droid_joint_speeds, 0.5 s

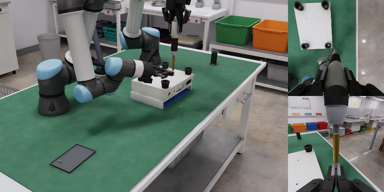R joints -7 24 143 223 28 -31, 511 -121 193, 48 83 -26, 86 -50 0, 1. L joints 37 29 46 75 90 123, 524 -101 399, 0 0 -100, 100 -8 0, 34. Camera 1165 -1284 704, -51 75 -43, 83 56 1

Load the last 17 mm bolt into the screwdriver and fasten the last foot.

[0.00, 0.01, 0.00, 0.02, 0.00, 0.01, 0.77, 0.00, 0.00, 0.00, 0.00, 0.00, 0.00, 0.71]
